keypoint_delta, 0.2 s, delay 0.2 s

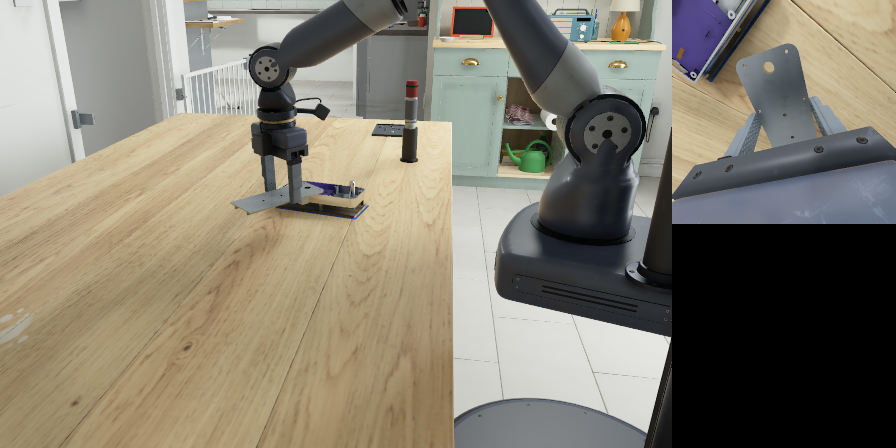R -99 347 1007, 3 100 2, 64 -1 -77, 69. Base. Camera 429, 0 38 93, 100 0 0

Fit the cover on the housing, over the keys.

R510492507526501503473501494
